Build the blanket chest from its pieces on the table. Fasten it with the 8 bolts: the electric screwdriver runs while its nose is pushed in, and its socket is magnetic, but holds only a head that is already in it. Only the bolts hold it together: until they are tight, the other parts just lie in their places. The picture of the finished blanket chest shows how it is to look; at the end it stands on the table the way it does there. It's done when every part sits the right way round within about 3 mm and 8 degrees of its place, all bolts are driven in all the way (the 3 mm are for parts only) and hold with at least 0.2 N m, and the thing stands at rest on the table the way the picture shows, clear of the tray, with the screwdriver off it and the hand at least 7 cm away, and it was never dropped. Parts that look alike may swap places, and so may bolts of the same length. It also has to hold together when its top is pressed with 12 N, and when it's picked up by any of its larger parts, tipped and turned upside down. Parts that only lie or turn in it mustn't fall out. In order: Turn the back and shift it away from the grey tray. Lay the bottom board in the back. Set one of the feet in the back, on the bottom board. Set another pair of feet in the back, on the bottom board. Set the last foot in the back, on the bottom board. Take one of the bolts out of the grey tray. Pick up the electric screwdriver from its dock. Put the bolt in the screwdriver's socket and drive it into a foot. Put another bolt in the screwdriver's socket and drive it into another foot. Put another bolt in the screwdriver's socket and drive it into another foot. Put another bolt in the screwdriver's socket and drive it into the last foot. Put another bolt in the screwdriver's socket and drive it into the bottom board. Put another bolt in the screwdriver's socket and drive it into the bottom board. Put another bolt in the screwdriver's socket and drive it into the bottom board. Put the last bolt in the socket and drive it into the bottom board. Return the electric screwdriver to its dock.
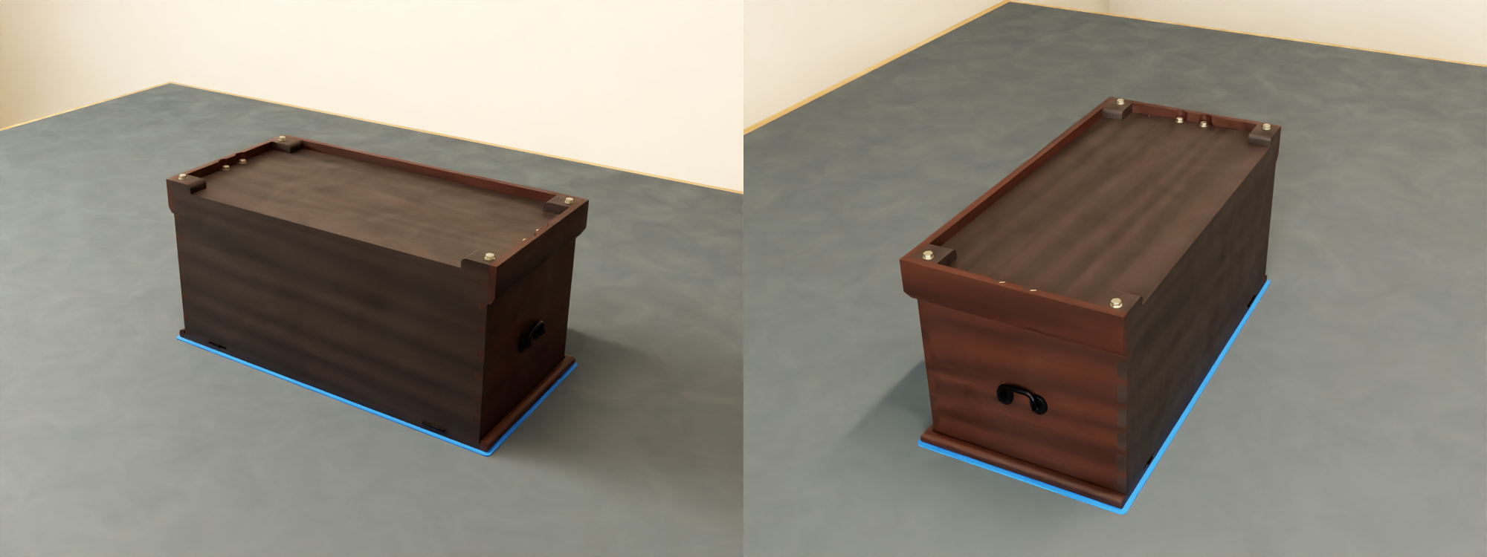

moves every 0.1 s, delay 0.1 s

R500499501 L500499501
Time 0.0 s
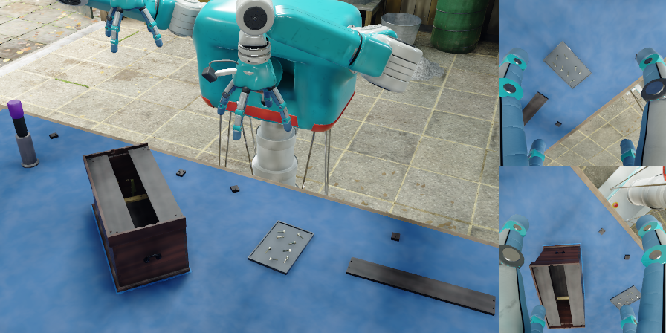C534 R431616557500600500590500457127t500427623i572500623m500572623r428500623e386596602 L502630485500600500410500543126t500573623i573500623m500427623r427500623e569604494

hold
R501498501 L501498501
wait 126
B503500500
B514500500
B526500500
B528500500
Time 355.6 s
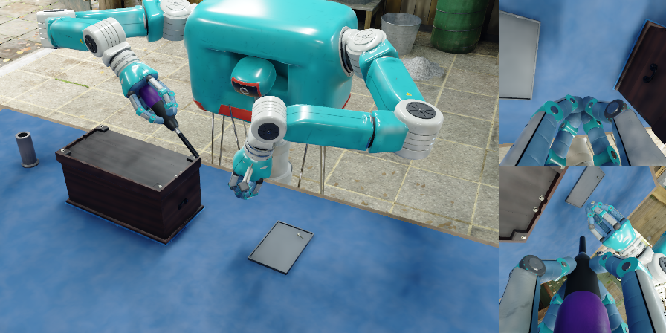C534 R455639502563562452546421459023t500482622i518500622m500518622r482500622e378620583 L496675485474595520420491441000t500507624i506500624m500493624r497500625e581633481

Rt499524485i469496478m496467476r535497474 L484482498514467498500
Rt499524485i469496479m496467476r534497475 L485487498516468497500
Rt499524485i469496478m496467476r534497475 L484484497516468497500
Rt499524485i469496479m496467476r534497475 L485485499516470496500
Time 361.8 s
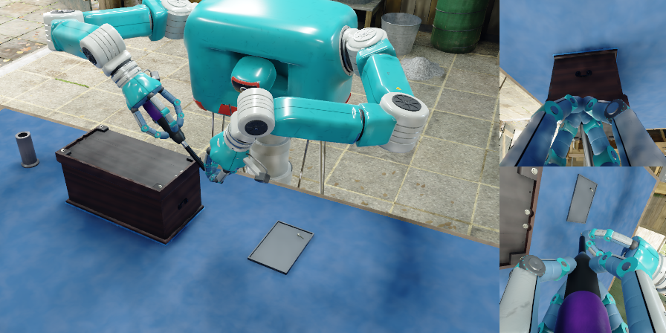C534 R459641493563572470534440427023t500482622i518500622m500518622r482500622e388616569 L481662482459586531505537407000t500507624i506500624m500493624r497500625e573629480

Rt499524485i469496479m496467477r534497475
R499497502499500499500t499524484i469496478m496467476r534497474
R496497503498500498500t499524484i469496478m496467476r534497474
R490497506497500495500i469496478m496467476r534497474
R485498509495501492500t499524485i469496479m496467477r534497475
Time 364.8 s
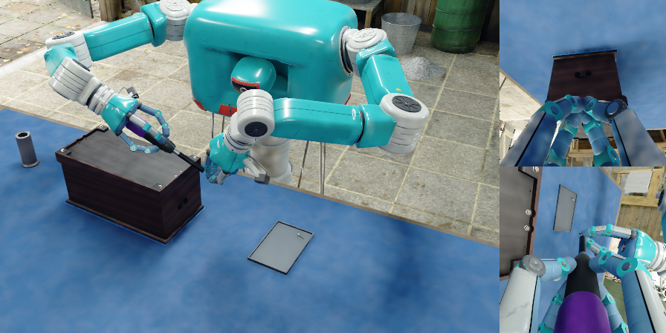C534 R453646490581555480524438425023t500482622i518500622m500518622r482500622e388630568 L481663482459586532505537407000t500507624i506500624m500493624r497500625e573629480

R502500500500500500500t499524485i469496479m496467477r534497475
R501498500501501499500t499524485i469496479m496467477r534497475
R501497501511508497500t499524484i469496478m496467476r534497474
R502498501523516495500t499524485i469496479m496467477r534497475e499490500
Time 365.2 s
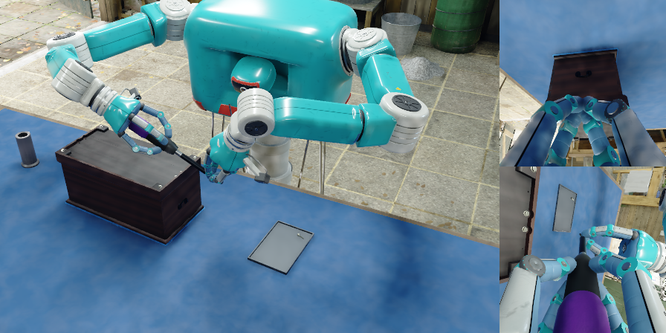C534 R454647490581555480523439424023t500482622i518500622m500518622r482500622e388630568 L481663482459586531505537407000t500507624i506500624m500493624r497500625e573629480

R501499501528519494500t499524485i469496479m496467477r534497475
R501499501529520493500t499524485i469496479m496467477r534497475
R501498501530520493500t499524485i469496479m496467477r534497475
R501498501530520493500t499524485i469496479m496467477r534497475e500488500
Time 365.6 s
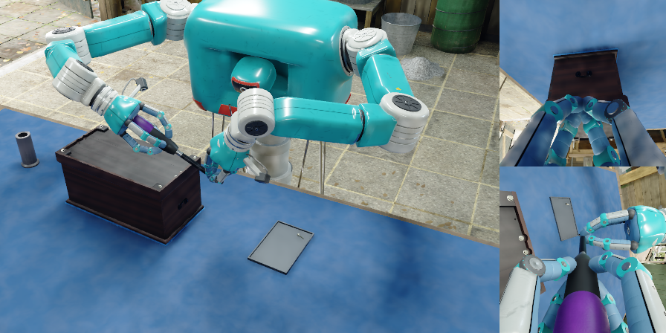C534 R455647490581555480495472404023t500482622i518500622m500518622r482500622e388626568 L481663482459586532505537407000t500507624i506500624m500493624r497500625e573629480

R501499501529521493500t499524485i469496479m496467477r534497475
R501499501527519494500t499524484i469496478m496467476r534497474
R503496500508504501500t499524485i469496479m496467477r534497475
R505493498487487509500t499524485i469496479m496467477r534497475
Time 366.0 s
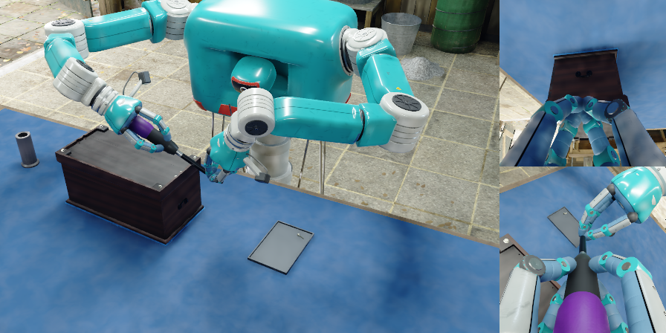C534 R455647490580556480465516408023t500482622i518500622m500518622r482500622e388622569 L481662482459586531505537407000t500507624i506500624m500493624r497500625e573629480

R506492498477479513500t499524485i469496479m496467477r534497475e509493490
R506492498474476514500i469496479m496467477r534497475
R506492498475475513500t499524485i469496479m496467477r534497475
R505492498477476511500t499524485i469496479m496467477r534497475
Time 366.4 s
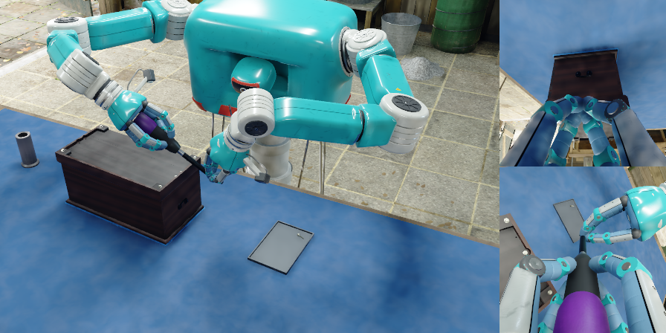C534 R457644489574565484495481402023t500482622i518500622m500518622r482500622e392619564 L481663482459586531505537407000t500507624i506500624m500493624r497500625e573629480

R503495500485484507500t499524485i469497479m496467477r534497475
Rt499524485i469497479m496467477r534497475
R500497501t499524484i469497478m496467476r534497474
R499496501t499524484i469497478m496467476r534497474
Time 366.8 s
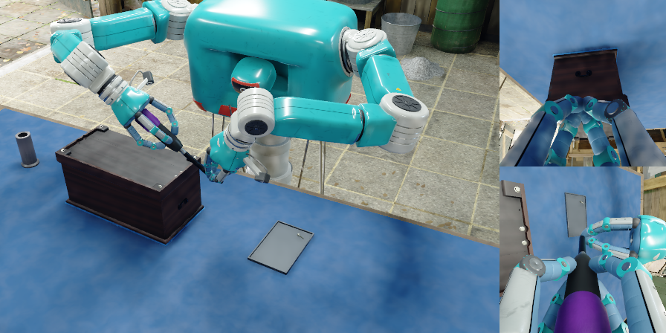C534 R458643488571569486516465408023t500482622i518500622m500518622r482500622e394619562 L481662482459586531505537407000t500507624i506500624m500493624r497500625e573629480

Rt499524485i469497479m496467477r534497475
Rt499524485i469497479m496467477r534497475
R499497501t499524484i469497478m496467476r534497474
Rt499524484i469497478m496467476r534497474
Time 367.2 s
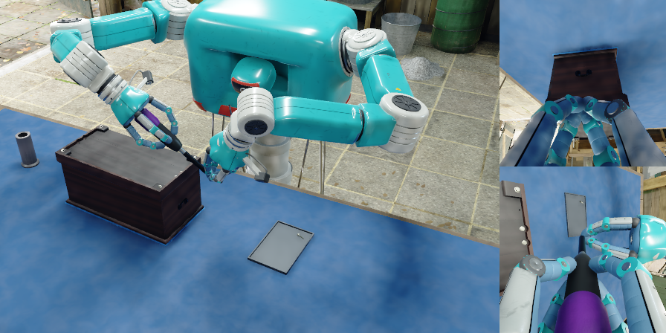C534 R457643488571569486516465408023t500482622i518500622m500518622r482500622e394619562 L481662482459586531505537407000t500507624i506500624m500493624r497500625e573629480

Rt499524484i469497478m496467476r534497474
Rt499524485i469497479m496467477r534497475 Lt500485491i479500486m500521486r521500486
Rt499524485i469497479m496467477r534497475 Lt500495495i492500493m500508493r507500493
Rt499524484i469497478m496467476r534497474 L501498500t500507499i507500498m500494498r487500500
Rt499524484i469497478m496467476r534497474 Lt500511499i513500499m500488499r482500499
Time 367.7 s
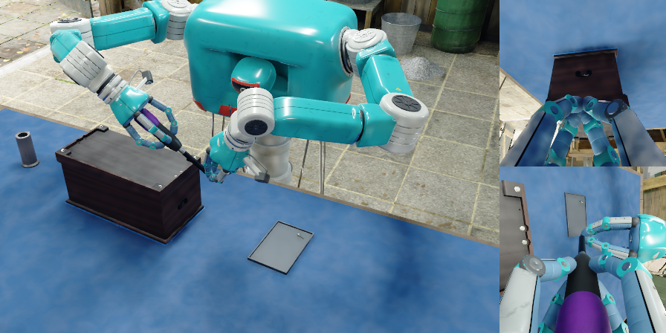C534 R457643488571569486516465408023t500482622i518500622m500518622r482500622e394619562 L481662482459586531505537407001t500507624i506500624m500493624r497500625e573629480

Rt499524485i469497479m496467477r534497475 Lt500510500r486500499
Rt499524485i469497479m496467476r534497475 Li509500501
Rt499523485i469497478m496467476r534497474 Lr496500499
Rt499523485i469497479m496467476r534497474
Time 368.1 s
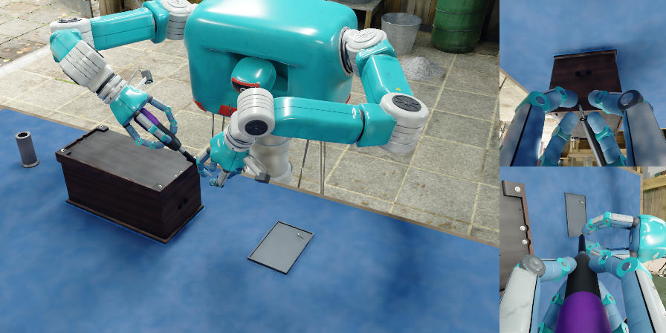C534 R457643488571569486516465408023t500482622i518500622m500518622r482500622e394619562 L481662482459586531505537407022t500518623i517500623m500483623r483500624e573629480

Rt499524485i469497479m496467476r534497474
Rt499524485i469497479m496467477r534497475
Rt499524485i469497479m496467476r534497475
Rt499523485i469497478m496467476r534497474
Rt499523485i469497479m496467476r534497474
Rt499524485i469497479m496467476r534497474
Rt499524485i469497479m496467477r534497475
Rt499524485i469497479m496467476r534497475
Rt499523485i469497479m496467476r534497474
Rt499523485i469497479m496467476r534497474
Rt499524485i469497479m496467476r534497474
Rt499524485i469497479m496467477r534497475
Rt499524485i469497479m496467476r534497475
Rt499523485i469497479m496467476r534497474
Rt499523485i469497479m496467476r534497474
Rt499524485i469497479m496467476r534497474
Rt499524485i469497479m496467476r534497475
Rt499524485i469497479m496467476r534497475
Rt499523485i469497479m496467476r534497474
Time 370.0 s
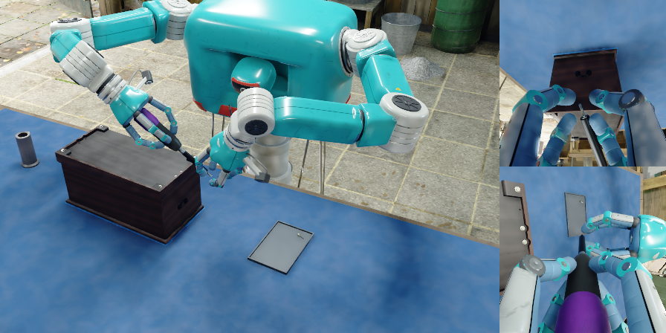C534 R457643488571569486516465408023t500482622i518500622m500518622r482500622e394619562 L481662482459586531505537407024t500519623i519500623m500481623r481500623e573629480

Rt499523485i469497479m496467476r534497474
Rt499524485i469497479m496467476r534497474
Rt499524485i469497479m496467476r534497475 Lt500498500i498500500m500502500r502500500
R499496502t499524485i469497479m496467476r534497475 L502498501t500497499i496500499m500504499r504500499
R497494502t499523485i469497479m496467476r534497474 L505498500t500492496i489500495m500511495r511500495
R492491504499500501500t499523485i469497479m496467476r534497474 L511499498t500488494i483500491m500518491r517500491
R488488506500500502500t499524485i469497479m496467476r534497474 L517501497499501499500t500491495i487500493m500514493r513500493
R482484510500499504500t499524485i469497479m496467476r534497475e493486509 L524505498497501497500t500496498i494500497m500506497r506500497
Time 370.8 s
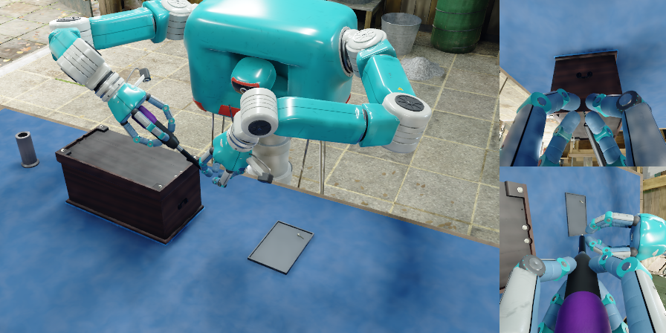C534 R455641489571569486516465408023t500482622i518500622m500518622r482500622e393618563 L484662481459586531505537407008t500511620i510500619m500490619r490500619e575629480

R476481515500499506500t499524485i469497479m496467476r534497475 L532510499495502496500t500508504i510500505m500490505r490500505
R471480520500499508500t499523485i469497479m496467476r534497474 L537518501493503493500i510500506r490500506
R469482523501498510500t499523485i469497479m496467476r535497474 L540526504492503491500t500507504i509500505
R468482525501498512500t499523485i469497479m496467476r534497474 L539529506490503490500r496500502
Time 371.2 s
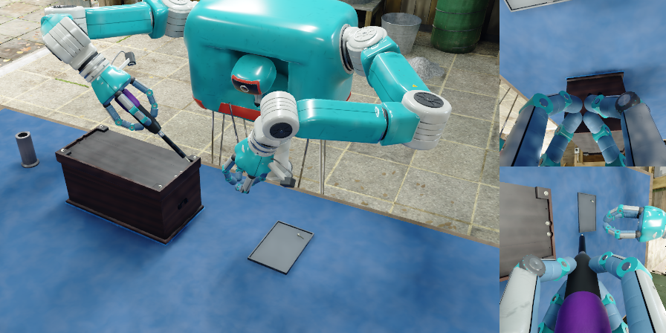C534 R443634496564576487521467408023t500482622i518500622m500518622r482500622e388610571 L499669481468591525505528404016t500515622i514500622m500486622r486500622e589628482

R468484527501498513500t499524485i469497479m496467476r534497475e489481522 L539532509490504489500
R468487528501498513500t499524485i469497479m496467476r534497475 L537532510490505488500
R468490528501497514500t499524485i469497479m496467476r534497474 L536533510490504487500
R470491528501497514500t499523485i469497479m496467476r535497474 L532531510491504489500
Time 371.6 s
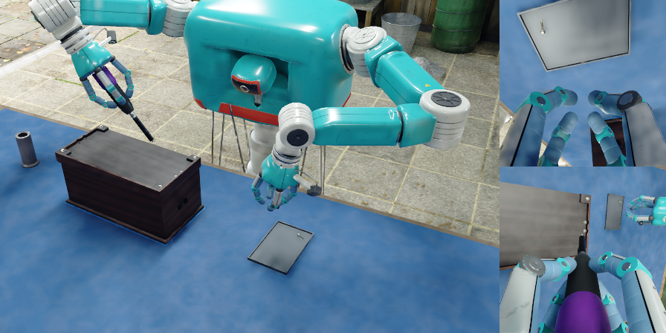C534 R428629507548587490529473408023t500482622i518500622m500518622r482500622e383603580 L516684484485598512502512401020t500517623i517500623m500483623r484500623e597629484

R471492528501498514500t499523485i469497479m496467476r535497474 L526526510492504491500
R472494529502498514500t499524485i469497479m496467476r534497474e494488523 L519519508494503492500
R472497530502497514500t499524485i469497479m496467476r534497475 L513513505496501494500
R473500529502497514500t499524485i469497479m496467476r534497474 L508506503
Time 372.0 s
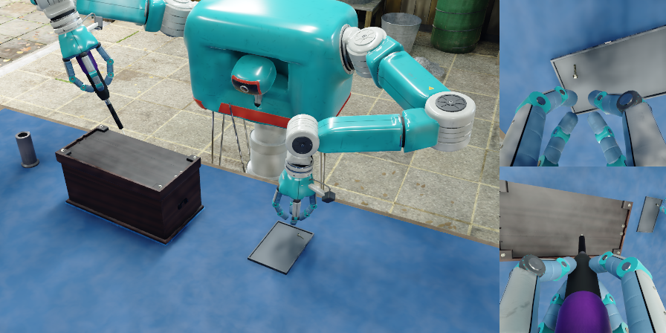C534 R416627518531595493537481409023t500482622i518500622m500518622r483500622e380599588 L526694487497600502498502400020t500517623i517500623m500483623r484500623e599631485

R474502528502497514500t499523485i469497479m496467476r535497474 L503500502499501499500
R477507526502497513500t499523485i469497479m496467476r535497474
R479512523502498511500t499524485i469497479m496467476r535497474 L500498500
R484514517502499509500t499524485i469497479m496467476r534497474
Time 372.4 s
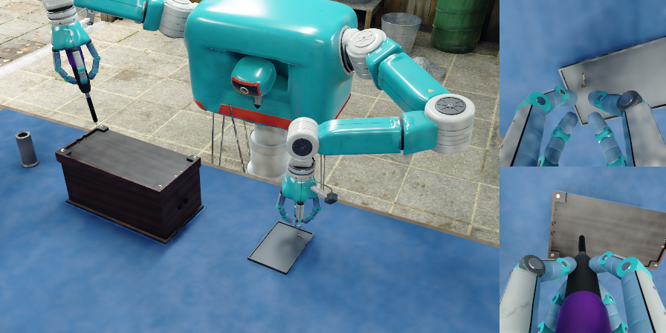C534 R403630531509600497544493411023t500482622i518500622m500518622r483500622e377598600 L528697487500600500497500400020t500517623i517500623m500483623r484500623e600632485

R490513512501499506500t499524485i469497479m496467476r534497474
R495509507501499504500t499523485i469497479m496467476r535497474
R498506504t499524485i469497479m496467476r535497474
Rt499524485i469497479m496467476r535497474
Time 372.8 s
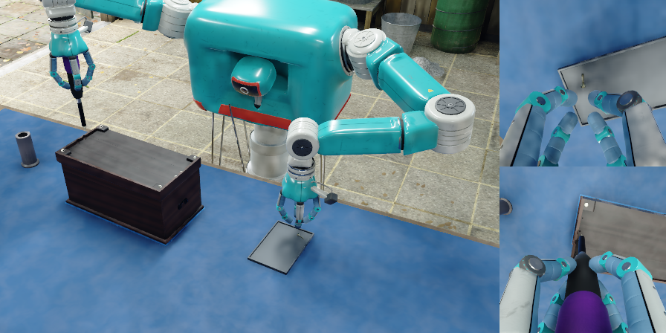C534 R399636536501600499546498411023t500482622i518500622m500518622r483500622e375599603 L528697487500600500497500400020t500517623i517500623m500483623r484500623e600632485

R500498501t499524485i469497479m496467476r535497474
Rt499523485i469497479m496467476r535497474
Rt499523485i469497479m496467476r535497474
Rt499524485i469497479m496467476r535497474
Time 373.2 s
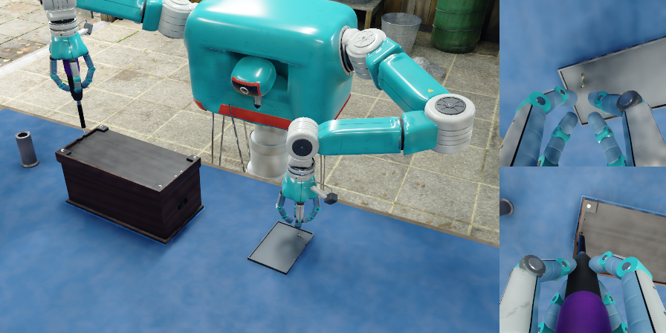C534 R399637536501600499546499411023t500482622i518500622m500518622r483500622e375600603 L528697487500600500497500400020t500517623i517500623m500483623r484500623e600632485

Rt499524485i469497479m496467476r535497474
Rt499524485i469497479m496467476r535497474
Rt499523485i469497479m496467476r535497474
Rt499523485i469497479m496467476r535497474
Rt499524485i469497479m496467476r535497474
Rt499524485i469497479m496467476r535497474
Rt499524485i469497479m496467476r535497474
Rt499523485i469497479m496467476r535497474
Rt499523485i469497479m496467476r535497474
Rt499524485i469497479m496467476r535497474
Rt499524485i469497479m496467476r535497474
Rt499524485i469497479m496467476r535497474
Rt499523485i469497479m496467476r535497474
Rt499523485i469497479m496467476r535497474
Rt499524485i469497479m496467476r535497474
Rt499524485i469497479m496467476r535497474
Rt499524485i469497479m496467476r535497474
Rt499523485i469497478m496467475r535497474
Rt499523485i469497478m496467475r535497474
Rt499524485i469497479m496467476r535497474
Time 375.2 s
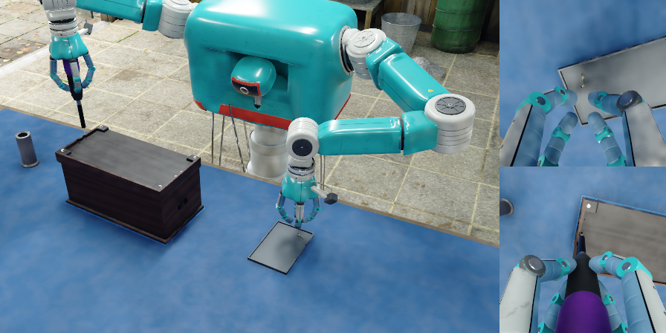C534 R399637536501600499546499411023t500482622i518500622m500518622r483500622e375599603 L528697487500600500497500400020t500517623i517500623m500483623r484500623e600632485

Rt499524485i469497479m496467476r534497474
Rt499524485i469497479m496467476r535497474
Rt499523486i469497479m496467476r535497474
Rt499523486i469497479m496467476r535497474
Rt499524485i469497479m496467476r535497474
Rt499524485i469497479m496467476r535497474
Rt499524485i469497479m496467476r535497474
Rt499524485i469497479m496467476r535497474
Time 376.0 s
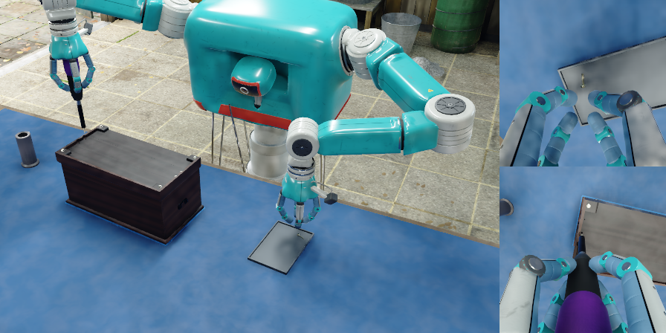C534 R399637536501600499546499411023t500482622i518500622m500518622r483500622e375599603 L528697487500600500497500400020t500517623i517500623m500483623r484500623e600632485

Rt499524485i469497479m496467476r535497474
Rt499524485i469497478m496467475r535497474
Rt499524485i469497478m496467475r535497474
Rt499524485i469497478m496467475r535497474
Rt499524485i469497478m496467475r535497474
Rt499524485i469497478m496467475r535497474
Rt499524485i469497478m496467475r535497474
Rt499524485i469497478m496467475r535497474
Rt499524485i469497478m496467475r535497474
Rt499524485i469497478m496467475r535497474
Rt499524485i469497478m496467475r535497474
Rt499524485i469497478m496467475r535497474
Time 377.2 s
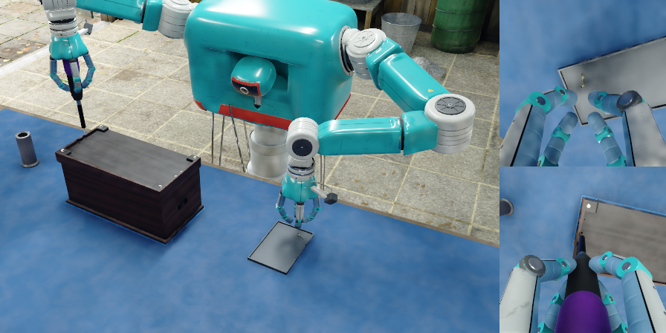C534 R399637536501600499546499411023t500482622i518500622m500518622r483500622e375599603 L528697487500600500497500400020t500517623i517500623m500483623r484500623e600632485

Rt499524485i469497478m496467475r535497474
Rt499524485i469497478m496467475r535497474
Rt499524485i469497478m496467475r535497474
Rt499524485i469497478m496467475r535497474
Rt499524485i469497478m496467475r535497474
Rt499524485i469497478m496467475r535497474
Rt499524485i469497478m496467475r535497474
Rt499524485i469497478m496467475r535497474
Rt499524485i469497478m496467475r535498474
Rt499524485i469497478m496467475r535498474
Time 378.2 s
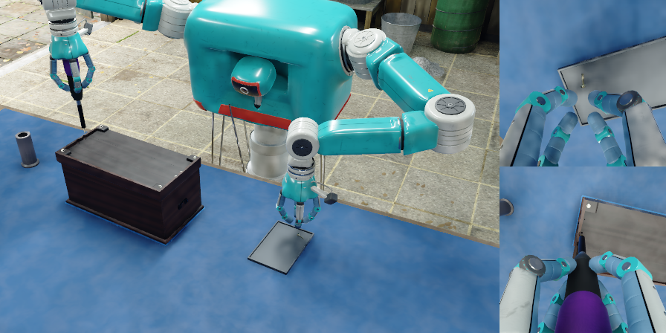C534 R399637536501600499546499411023t500482622i518500622m500518622r483500622e375599603 L528697487500600500497500400020t500517623i517500623m500483623r484500623e600632485

Rt499524485i469497478m496467475r535498474
Rt499524485i469497478m496467475r535498474
Rt499524485i469497478m496467475r535498474
Rt499524485i469497478m496467475r535498474
Rt499524485i469497478m496467475r535498474
Rt499524485i469497478m496467475r535498474
Rt499524485i469497478m496467475r535498474
R501499501t499523485i469497478m496467475r535498474 L501500501500499500500
R501503500t499523485i469497478m496467475r535498474e500499502 L503505498500497500500
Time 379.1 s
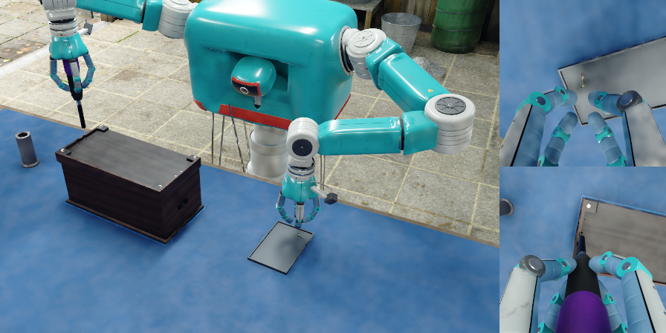C534 R399637536501600499546499411023t500482622i518500622m500518622r483500622e375599603 L528697487500600500497500400020t500517623i517500623m500483623r484500623e600632485

R501507500t499524485i469497478m496467475r535498474 L505510496500495500500
R501507500t499524485i469497478m496467475r535498474 L505515496499495500500
R500505501t499524485i469497478m496467475r535498474 L504517497499496501500
R500503501t499524485i469497478m496467475r535498474 L502512499
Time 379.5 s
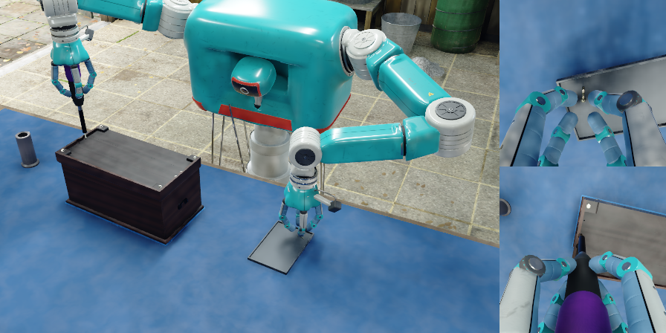C534 R399641536501600499546499411023t500482622i518500622m500518622r483500622e375600604 L530703485500600500505500400020t500517623i517500623m500483623r484500623e601636486

R501501501t499524485i469497478m496467475r535498474 L501506501500499500500
R501501501t499523485i469497478m496466475r535498474 L500502501
R500501501t499523485i469497478m496466475r534498474
Rt499524485i469497478m496466475r534498474
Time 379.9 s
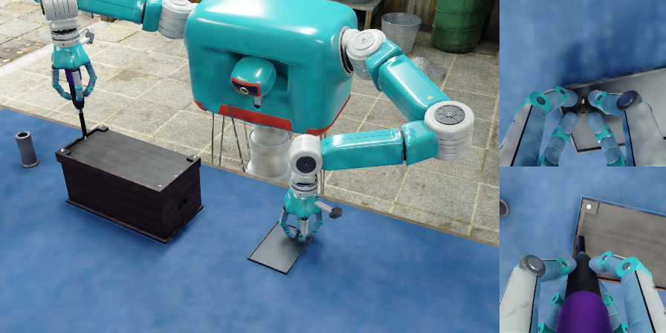C534 R399643536501600499546499411023t500482622i518500622m500518622r483500622e375601604 L530706485500600500506500400020t500517623i517500623m500483623r484500623e601637486

Rt499524485i469497478m496467475r535498474
Rt499524485i469497478m496467475r535498474
Rt499523485i469497478m496466475r535498474
Rt499523485i469497478m496466475r535498474
R501498501t499524485i469497478m496466475r535498474
R501500501t499524485i469497478m496467475r535498474
R501501501t499524485i469497478m496466475r535498474 L501499500
R500502501t499523485i469497478m496466475r534498474
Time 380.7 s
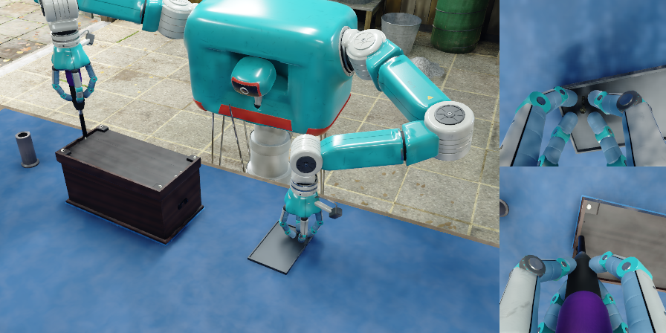C534 R399643536501600499546499411023t500482622i518500622m500518622r483500622e375601604 L530706485500600500505500400020t500517623i517500623m500483623r484500623e601637486

R500503501t499523485i469497478m496466475r534498474
R500505501t499523485i469497478m496466475r534498474 L500499501
R500506501t499523486i469497478m496466475r534498475
R500506501t499522486i469498478m496466475r533498475
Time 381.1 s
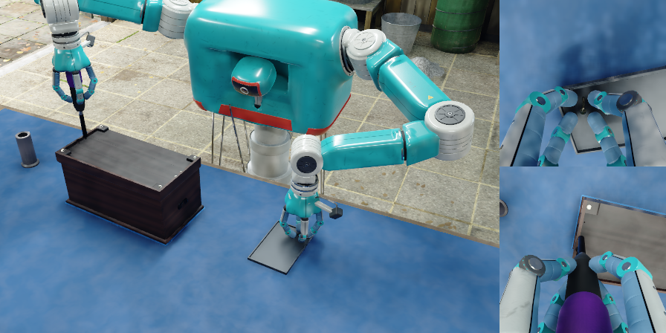C534 R399644536501600499546498411023t500482622i518500622m500518622r483500622e375602604 L530706485500600500506500400020t500517623i517500623m500483623r484500623e601637486

Rt499522486i469498478m496466475r533498476
R499505501t499522486i469498478m496466475r533498476
Rt499522486i469498478m496466475r533498476
R500505501t499522486i469498478m496466475r533498476
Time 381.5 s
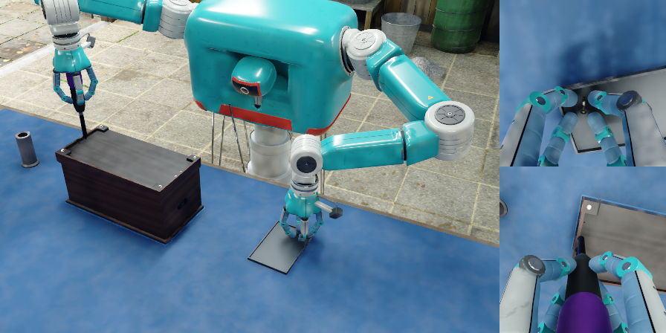C534 R399645536501600498546498411023t500482621i518500622m500518622r483500622e374602604 L530706485500600500505500400020t500517623i517500623m500483623r484500623e601637486

Rt499522486i469498478m496466475r533498476
R500505501t499522486i469498478m496466475r533498476
Rt499522486i469498478m496466475r533498476
Rt499522486i469498478m496466475r533498476
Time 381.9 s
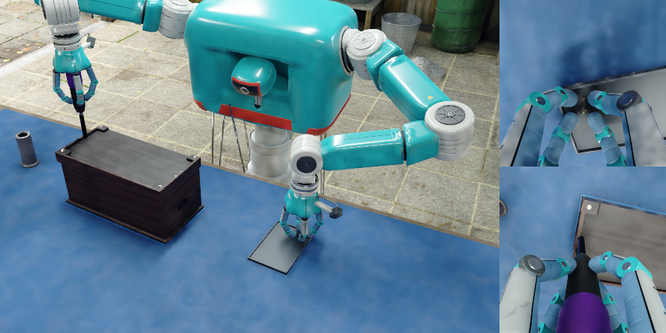C534 R399645536501600498546498411023t500482621i518500622m500518622r483500622e374602604 L530706485500600500505500400020t500517623i517500623m500483623r484500623e601637486

R500505501t499522486i469498478m496466475r533498476
Rt499522486i469498478m496466475r533498476
Rt499522486i469498478m496466475r533498476 Li501500500
R499505501t499522486i469498478m496466475r533498476
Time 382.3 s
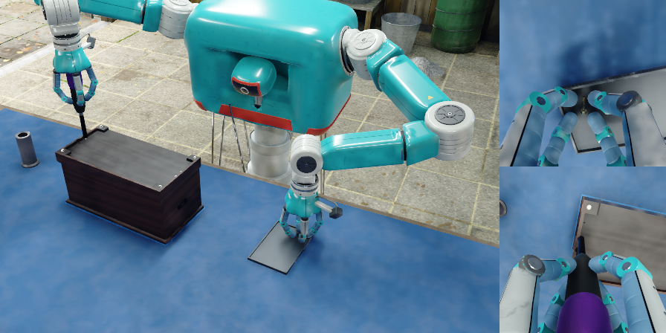C534 R399645536501600498546498411023t500482621i518500622m500518622r483500622e374602604 L530706485500600500505500400020t500517623i517500623m500483623r484500623e601637486

Rt499522486i469498478m496466475r533498476
R500505501t499522487i469498479m496466475r533498476
R500505501t499522487i469498479m496466475r533498476
Rt499522487i469498479m496466475r533498476 Li499500500
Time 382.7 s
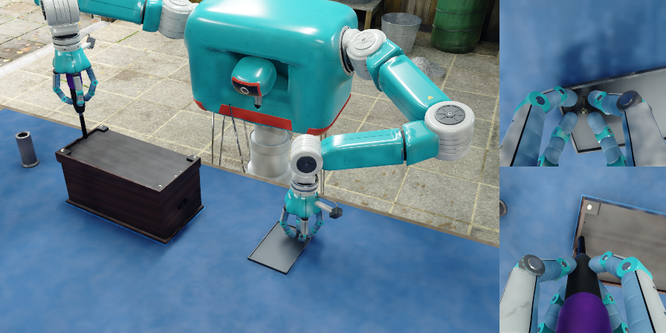C534 R399645536501600498546498411023t500482621i518500622m500518622r483500622e374602604 L530706485500600500505500400020t500517623i517500623m500483623r484500623e601637486

Rt499522486i469498478m496466475r533498476
R500506501t499522486i469498478m496466475r533498476
Rt499522487i469498479m496466475r533498476
Rt499522487i469498479m496466475r533498476
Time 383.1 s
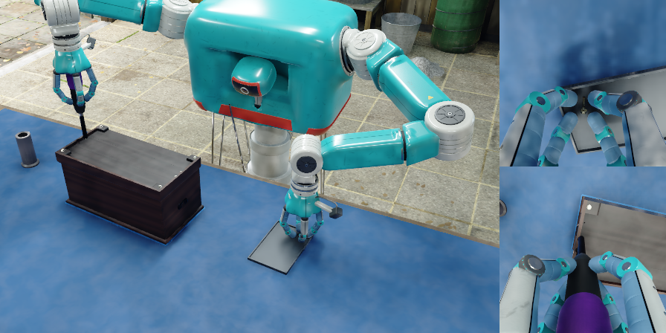C534 R399646536501600498546498411023t500482621i518500622m500518622r483500622e374602604 L530706485500600500505500400020t500517623i516500623m500483623r484500623e601637486

Rt499522487i469498479m496466475r533498476 Lt500501499
Rt499522487i469498479m496466475r533498476 Li501500500
R499506501t499522487i469498479m496466475r533498476
Rt499522487i469498479m496466475r533498476 Lt500500501
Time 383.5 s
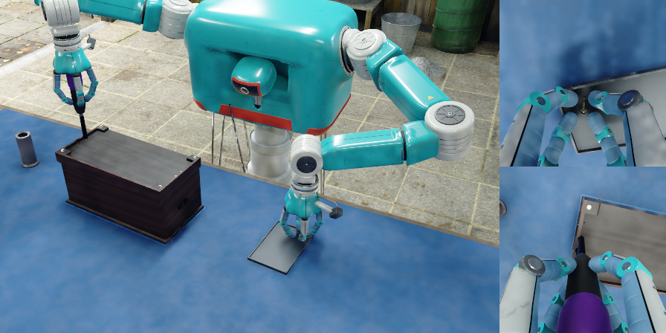C534 R399646536501600498546498411023t500482621i518500622m500518622r483500622e374602604 L530706485500600500505500400021t500517623i516500623m500483623r484500623e601637486

Rt499522487i469498479m496466475r533498476
Rt499522487i469498479m496466475r533498476
Rt499522487i469498479m496466475r533498476
Rt499522487i469498479m496466475r533498476 Lt500499500
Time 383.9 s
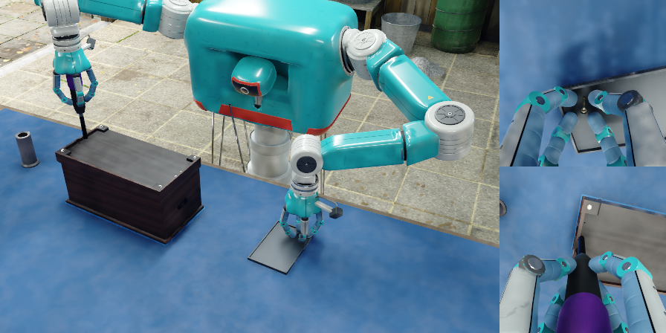C534 R399646536501600498546498411023t500482621i518500622m500518622r483500622e374602604 L530706485500600500505500400021t500517623i517500623m500483623r484500623e601637486

Rt499522487i469498479m496466475r533498476
Rt499522487i469498479m496466475r533498476
Rt499522487i469498479m496466475r533498476
Rt499522487i469498479m496466475r533498476
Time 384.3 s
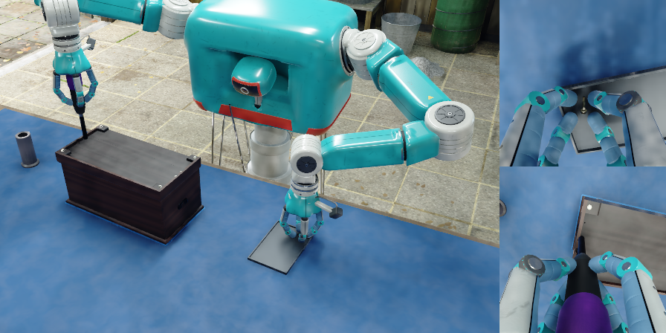C534 R399646536501600498546498411023t500482621i518500622m500518622r483500622e374602604 L530706485500600500505500400020t500516623i517500623m500483623r484500623e601637486

Rt499522487i469498479m496466475r533498476
Rt499522487i469498479m496466475r533498476
Rt499523487i469498479m496466475r533498476
Rt499523487i469498479m496466475r533498476
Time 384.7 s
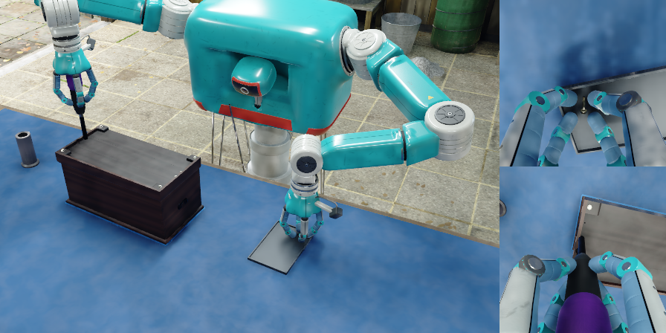C534 R399646536501600498546498411023t500482621i518500622m500518622r483500622e374602604 L530706485500600500505500400020t500516623i517500623m500483623r484500623e601637486

Rt499522487i469498479m496466475r533498477 Lt500501500
Rt499523486i469498479m496466475r533498477
Rt499523486i469498479m495466475r533498476
Rt499523486i469498479m495466475r533498476
